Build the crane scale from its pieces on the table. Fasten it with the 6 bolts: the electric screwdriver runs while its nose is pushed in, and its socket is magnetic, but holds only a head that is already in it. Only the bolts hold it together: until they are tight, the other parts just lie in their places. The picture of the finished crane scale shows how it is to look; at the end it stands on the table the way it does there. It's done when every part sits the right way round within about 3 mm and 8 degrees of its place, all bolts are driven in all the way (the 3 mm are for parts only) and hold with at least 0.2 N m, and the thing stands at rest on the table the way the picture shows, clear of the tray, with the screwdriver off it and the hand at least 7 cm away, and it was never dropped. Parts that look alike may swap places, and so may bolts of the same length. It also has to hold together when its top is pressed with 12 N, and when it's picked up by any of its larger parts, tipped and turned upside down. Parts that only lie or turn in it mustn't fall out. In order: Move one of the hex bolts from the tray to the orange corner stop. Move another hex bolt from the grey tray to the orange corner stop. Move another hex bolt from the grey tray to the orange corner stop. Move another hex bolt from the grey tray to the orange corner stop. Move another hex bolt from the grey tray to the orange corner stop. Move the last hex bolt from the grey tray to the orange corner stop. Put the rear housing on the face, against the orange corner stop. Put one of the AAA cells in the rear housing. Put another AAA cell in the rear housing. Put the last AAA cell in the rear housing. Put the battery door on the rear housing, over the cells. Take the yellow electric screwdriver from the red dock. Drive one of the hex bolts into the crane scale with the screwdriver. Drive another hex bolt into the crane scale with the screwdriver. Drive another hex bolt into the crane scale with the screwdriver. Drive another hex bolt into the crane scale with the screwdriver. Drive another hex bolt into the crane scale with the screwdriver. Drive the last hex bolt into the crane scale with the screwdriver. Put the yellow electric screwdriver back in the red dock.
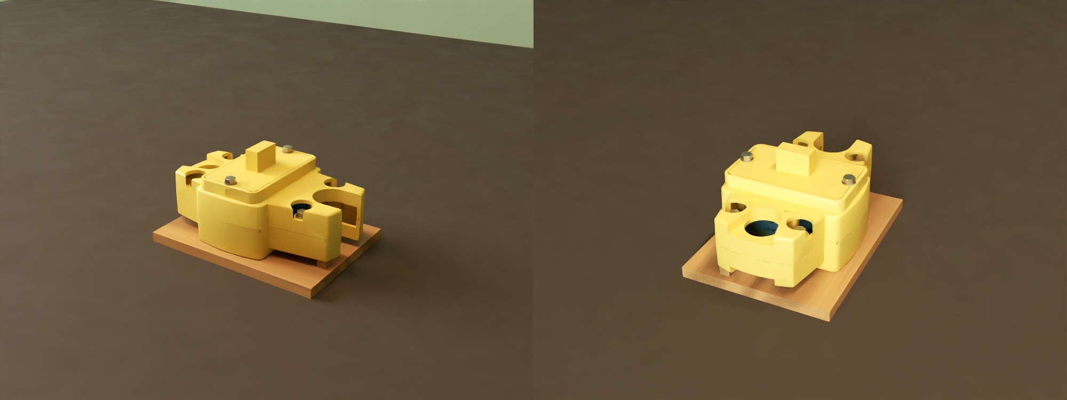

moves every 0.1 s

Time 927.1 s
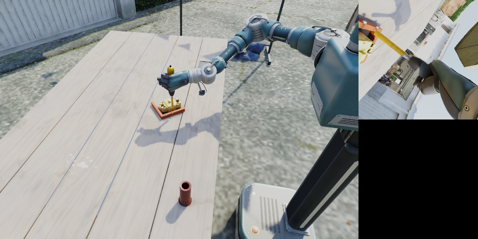C543 R477641475415506553448511415000t510551619i519538618m506539572r490540571l477538569e590599515

R499482489506496499500
R499485484509493498500
R498490478513490497500e490482496
R499494474515489497500
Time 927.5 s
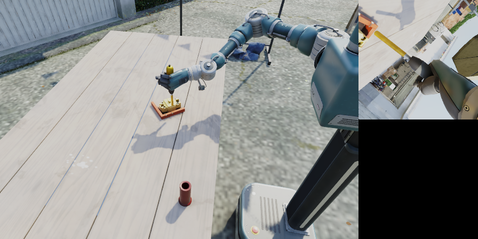C543 R476636468410501544457525413000t510551619i519538618m506539572r490540571l477538569e588594515

R499498472516488497500
R500500472516488497500
R501502473516488497500
R502504474516488497500
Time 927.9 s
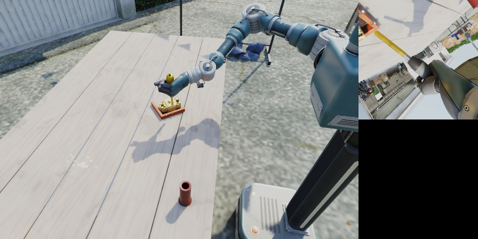C543 R475637456404495528473545415000t510551619i519538618m506539572r490540571l477538569e582588511

R504506474516488497500
R506508474516489497500
R507510474516488497500e484480486
R507512476516488497500
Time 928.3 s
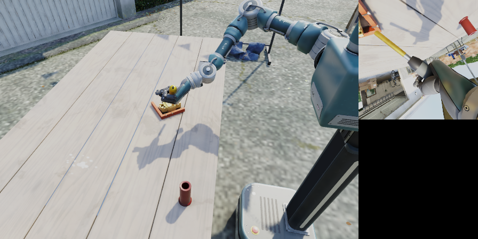C543 R477640446401494511488564424000t510551619i519538618m506539572r490540571l477538569e577582507

R507514479517488497500
R508518479517489497500e487492486
R509519480516489497500e488496488
R511521482516488496500e490499489
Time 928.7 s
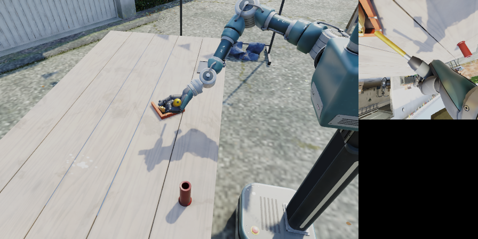C543 R480648437400496494501580440000t510551619i519538618m506539572r490540571l477538569e571578501

R512521483517488496500e489498488
R513524483517488497500
R513523483516488497500e486496483
R514525485516488497500e487498484
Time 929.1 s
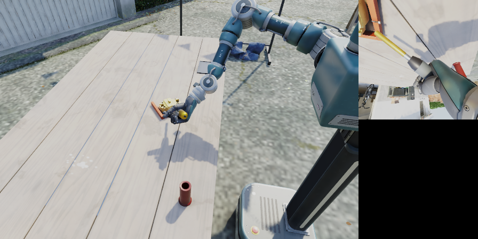C543 R485658430403503477512591461000t510551619i519538618m506539572r490540571l477538569e567577496

R514525488517489497500e488499484
R515526490517489497500e488499484
R515527491517488497500e488500483
R514527492516489497500e488501483
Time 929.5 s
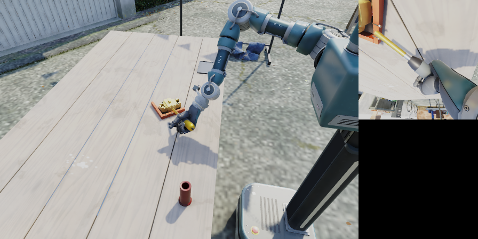C543 R491669426408513463519597486000t510551619i519538618m506539572r490540571l477538569e562578490

R513527494514490497500e490506486
R510525496511493497500e492510490
R507521498507496498500
R504514499503498499500
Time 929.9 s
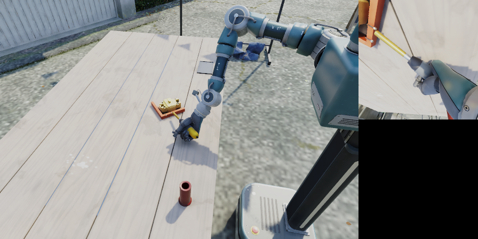C543 R494679425412520457522598500000t510551619i519538618m506539572r490540571l477538569e559582487

R501507499e500508500
R501501499501500499500
R501500499
R500497499
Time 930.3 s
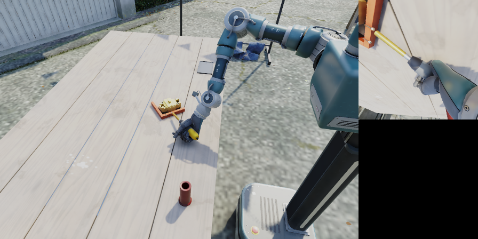C543 R494681425412520457522598501000t510551619i519538618m506539572r490540571l477538569e559584487

hold
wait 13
R501500500
R500501501
R499502503e502505504
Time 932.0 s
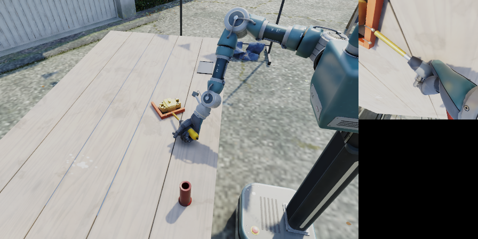C543 R494681425412521457522597501000t510551619i519538618m506539572r490540571l477538569e559584487

hold
R500500502
R500499500e502504503
R500499500
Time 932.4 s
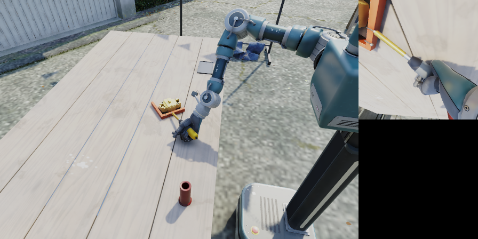C543 R493681426412521457522597501000t510551619i519538618m506539572r490540571l477538569e560586489

R500500500
R500499500e501502502
R500500500
hold
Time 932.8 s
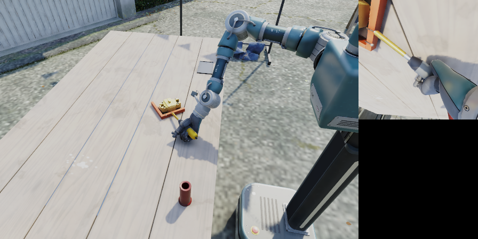C543 R493682426412521457522597501000t510551619i519538618m506539572r490540571l477538569e561588490

R500500500e502504502
hold
R501500500
R500498499500500500500
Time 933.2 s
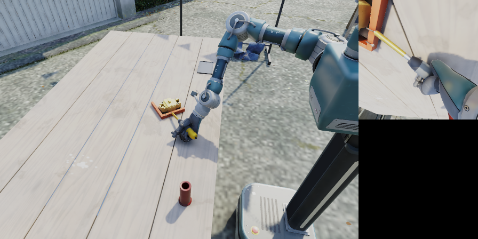C543 R493682427412521457522597501000t510551619i519538618m506539572r490540571l477538569e562589491

hold
hold
hold
hold
hold
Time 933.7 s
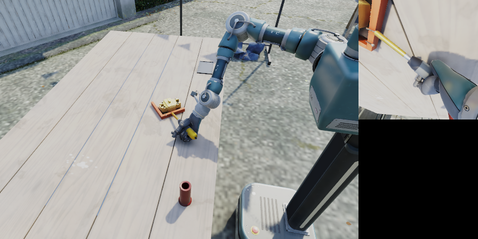C543 R493682427412520457522598501000t510551619i519538618m506539572r490540571l477538569e562589491

R502499499
R503498500e501500502
Re502502503
hold
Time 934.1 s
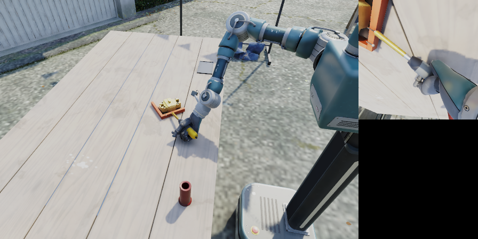C543 R493681427412520457522598501000t510551619i519538618m506539572r490540571l477538569e563590493

R501501499501500499500
hold
hold
R501499499500500499500
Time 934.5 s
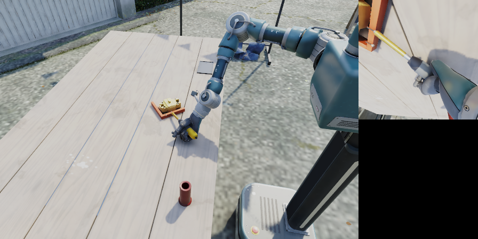C543 R493682427412521457522597501000t510551619i519538618m506539572r490540571l477538569e563590492

hold
hold
R501500499
hold
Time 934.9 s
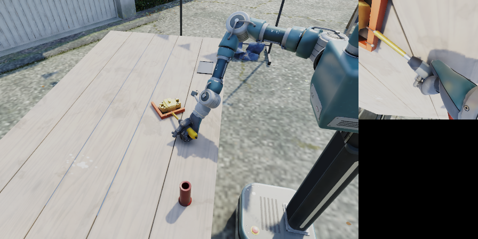C543 R493682427412521457523597501000t510551619i519538618m506539572r490540571l477538569e563590492

hold
R501499500
hold
R501499500500500500500
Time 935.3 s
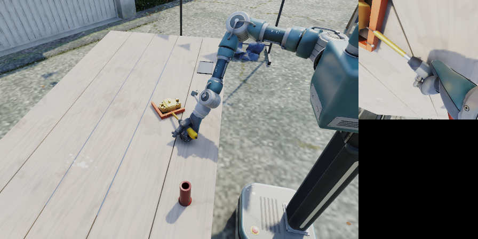C543 R493682427412521457523597501000t510551619i519538618m506539572r490540571l477538569e563590492

hold
hold
hold
hold
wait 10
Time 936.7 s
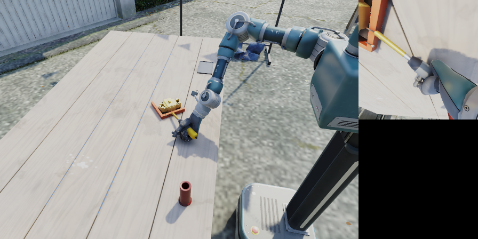C543 R493682427412521457522597501000t510551619i519538618m506539572r490540571l477538569e563590493

hold
hold
hold
hold
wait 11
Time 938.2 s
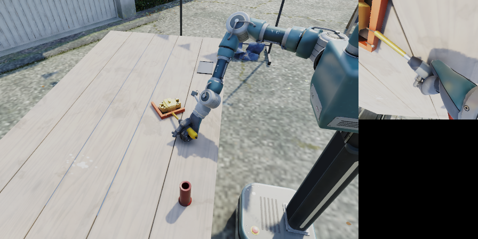C543 R493682427412521457522597501000t510551619i519538618m506539572r490540571l477538569e563590493

hold
hold
hold
hold
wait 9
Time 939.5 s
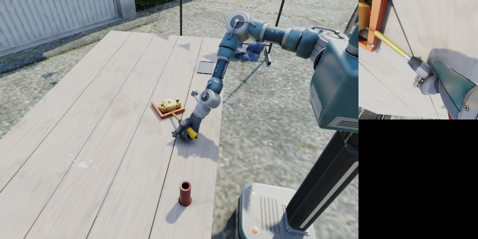C543 R493682427412521457522597501000t510551619i519538618m506539572r490540571l477538569e563590493

hold
hold
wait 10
R500499500
hold
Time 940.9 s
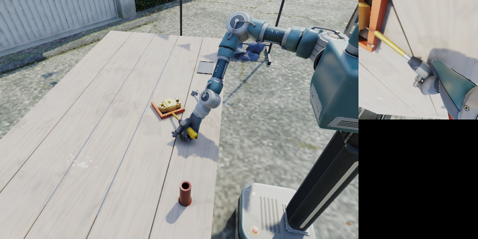C543 R493682427412521457522597501000t510551619i519538618m506539572r490540571l477538569e563590493

hold
hold
hold
hold
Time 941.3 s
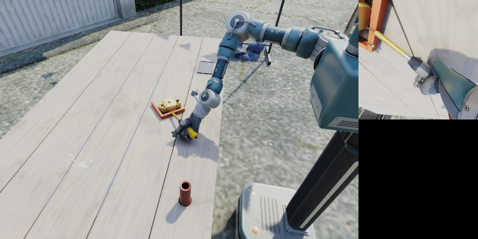C543 R493682427412521458522597501000t510551619i519538618m506539572r490540571l477538569e563590493

hold
hold
hold
R500499498499500503500
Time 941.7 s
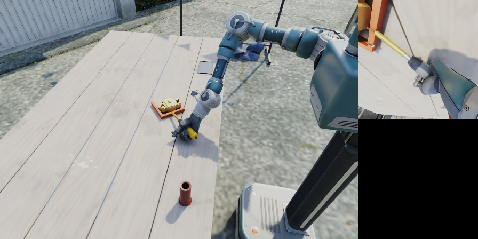C543 R493682427412521458522597501000t510551619i519538618m506539572r490540571l477538569e563590493

R499498498496501509500
R499496499494503514500
R499494500493503517500
R499492500492503517500
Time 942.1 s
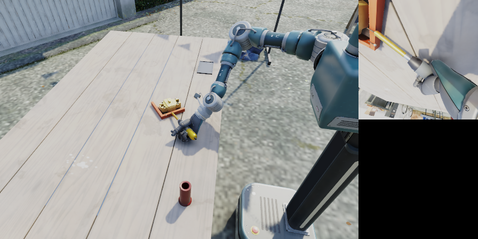C543 R492680427408503460506600494000t510551619i519538618m506539572r490540571l477538569e571605500

R500491500491503516500
R501490500490503516500
R502491501490503516500
R502491502491503516500
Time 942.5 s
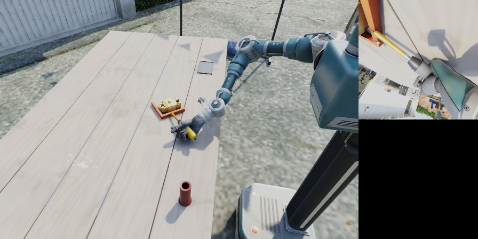C543 R492675428409478465483597482000t510551619i519538618m506539572r490540571l477538569e582622503

R502491502491503516500
R502492502491504517500
R502492503491504517500
R503493503491503516500
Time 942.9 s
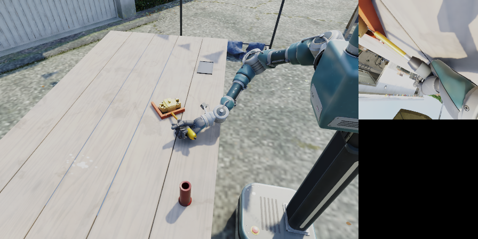C543 R492671429415454474461588473000t510551619i519538618m506539572r490540571l477538568e592637501

R504493503492503516500
R504494502493502513500
hold
R501497499
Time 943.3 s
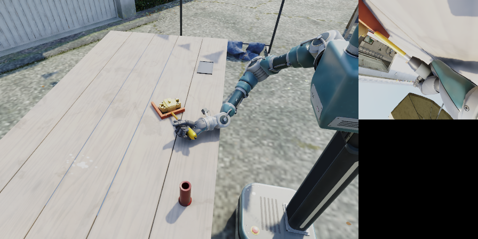C543 R494669431424438481446577467000t510551619i519538618m506539572r490540571l477538568e596643498

R500499499
R500498499
R500498499500500500500
R500499499
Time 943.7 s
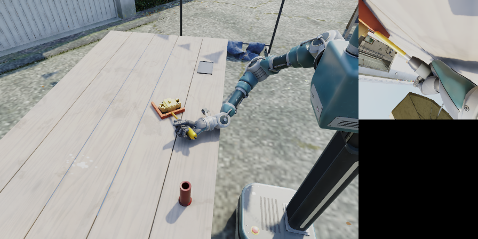C543 R494668431424438482445577467000t510551619i519538618m506539572r490540571l477538568e596643498

R500499499
hold
hold
hold
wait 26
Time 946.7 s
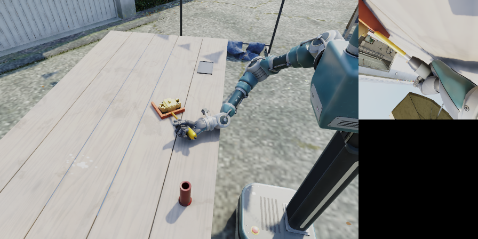C543 R494668431424438482445577467000t510551619i519538618m506539572r490540571l477538568e596643498

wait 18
R500499499
hold
R499501498503499496500
R499503497505498491500e496490507
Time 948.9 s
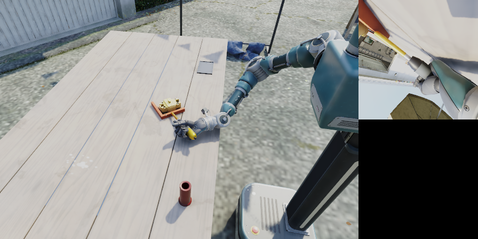C543 R494669430422441480448579468000t510551619i519538618m506539572r490540571l477538568e596643498

R501499499500500500500
hold
hold
hold
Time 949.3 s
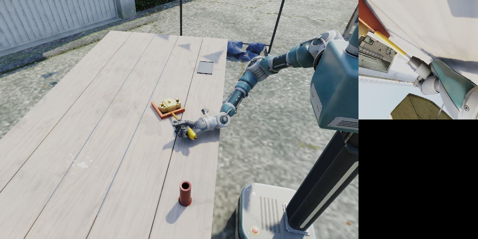C543 R494669431423439481446578468000t510551619i519538618m506539572r490540571l477538568e595643498

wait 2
R500499499
R499500499502499496500
R498502498504497492500
R497505498507496487500
R498507497508496484500
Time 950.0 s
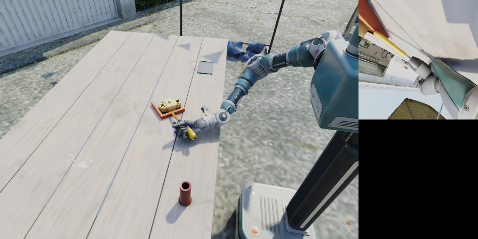C543 R493670430418448476455584470000t510551619i519538618m506539572r490540571l477538568e595640500

R498507497509496483500
R501499499499500502500e501503499
hold
R503499500
